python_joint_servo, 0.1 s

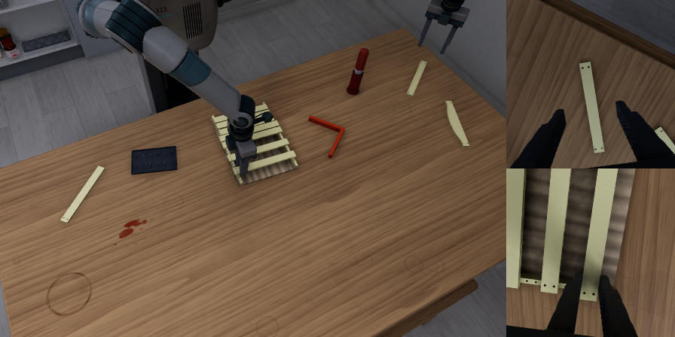R joints 122 -2 -144 95 -46 42 157, 591 -4 45, 0 0 -100, 99 -12 0, 24. L joints 117 77 -119 51 -84 92 96, 470 841 131, 0 0 -100, 83 56 0, 72. Torso joints 581. Base. Camera 1269 -336 1133, -50 27 -82, 46 89 2
right.servo_j([2.133, -0.039, -2.518, 1.663, -0.805, 0.730, 2.740])
right.gripper.move(0.024)
left.servo_j([2.051, 1.348, -2.078, 0.886, -1.471, 1.600, 1.679])
left.gripper.move(0.072)
torso.move(0.581)
base.move(0.000, 0.000, 0.000)

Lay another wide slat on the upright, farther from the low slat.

right.servo_j([2.129, -0.041, -2.521, 1.663, -0.808, 0.723, 2.743])
right.gripper.move(0.022)
